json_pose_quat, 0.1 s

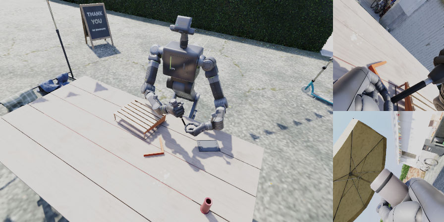R 487 219 316, -43 76 49, 90 43 12, 0, tips 36 63 103, 20 35 72, 6 33 71, -9 29 68, -21 28 67. L 478 230 128, -7 -99 -13, -97 4 22, 0, tips 18 -41 106, 19 -53 107, 6 -45 63, -10 -43 56, -22 -42 51. Base. Camera 1292 431 948, -70 -29 -65, -42 90 5
{"right": {"position": [0.487, 0.219, 0.316], "rotation": [0.714, -0.224, -0.453, -0.485], "gripper": 0.000, "thumb": [0.036, 0.063, 0.103], "index": [0.020, 0.035, 0.072], "middle": [0.006, 0.033, 0.071], "ring": [-0.009, 0.029, 0.068], "little": [-0.021, 0.028, 0.067]}, "left": {"position": [0.478, 0.230, 0.128], "rotation": [0.531, 0.569, -0.490, 0.392], "gripper": 0.000, "thumb": [0.018, -0.041, 0.106], "index": [0.019, -0.053, 0.107], "middle": [0.006, -0.045, 0.063], "ring": [-0.010, -0.043, 0.056], "little": [-0.022, -0.042, 0.051]}, "base": [0.000, 0.000, 0.000]}

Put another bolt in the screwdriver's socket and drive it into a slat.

{"right": {"position": [0.487, 0.219, 0.314], "rotation": [0.715, -0.224, -0.450, -0.486], "thumb": [0.034, 0.065, 0.102], "index": [0.022, 0.046, 0.056], "middle": [0.006, 0.043, 0.057], "ring": [-0.011, 0.042, 0.051], "little": [-0.022, 0.039, 0.047]}, "left": {"position": [0.478, 0.231, 0.126], "rotation": [0.530, 0.570, -0.490, 0.392], "thumb": [0.020, -0.047, 0.102], "index": [0.021, -0.046, 0.103], "middle": [0.006, -0.045, 0.062], "little": [-0.021, -0.041, 0.051]}}
